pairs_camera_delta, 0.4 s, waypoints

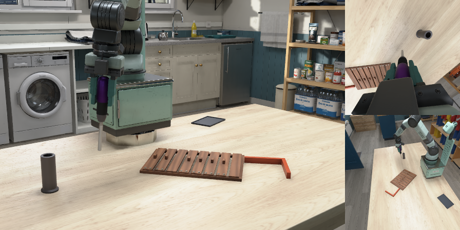R -189 -40 1139, -11 96 27, -99 -13 6, 35. Camera 1243, 1 -97 -24

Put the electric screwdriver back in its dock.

position x=-147 y=-16 z=-34 rotation rx=-2.7 ry=+14.0 rz=-1.6 grip=-35
